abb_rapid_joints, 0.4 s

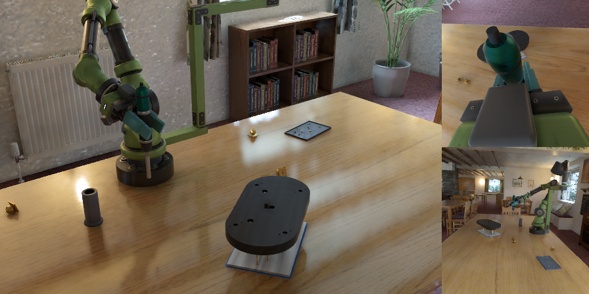R joints 1 -29 -48 142 39 55 -119, 277 -107 264, 82 33 -47, 37 -93 0, 35. Camera 1268 -612 718, -74 52 -42, 58 81 -2
MoveAbsJ [0.7,-29.3,-47.6,142.0,38.6,54.7,-118.7], vmax, fine, tool0;
g_MoveTo 34.6;

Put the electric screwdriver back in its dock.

MoveAbsJ [0.9,-29.9,-67.2,136.4,24.0,66.1,-126.3], vmax, fine, tool0;
g_MoveTo 0.2;
